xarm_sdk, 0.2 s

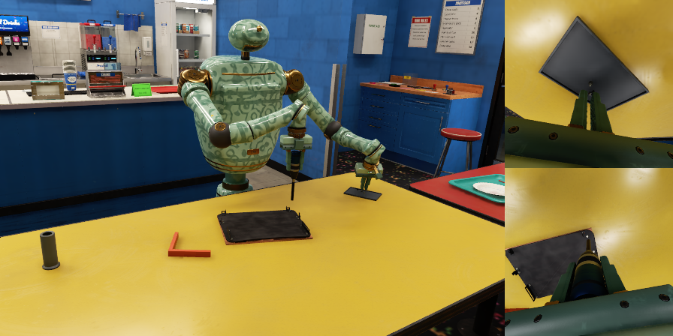R 424 16 199, 2 -1 -100, 33 94 0, 36. L 376 458 34, -32 20 -93, -53 -85 0, 7. Base. Camera 1611 -907 661, -81 50 -30, 52 85 3
right.set_servo_cartesian([424.2, 15.8, 199.1, -180.0, 1.1, 160.5])
right.set_gripper_position(279)
left.set_servo_cartesian([376.0, 457.8, 33.8, 179.8, 21.9, -32.3])
left.set_gripper_position(55)
base.move(0.0, 0.0, 0.0)

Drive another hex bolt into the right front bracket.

right.set_servo_cartesian([424.0, 15.7, 200.2, -180.0, 1.1, 160.5])
right.set_gripper_position(0)
left.set_servo_cartesian([375.8, 457.4, 33.8, 179.9, 21.8, -32.3])
left.set_gripper_position(66)
base.move(0.0, 0.1, 0.0)
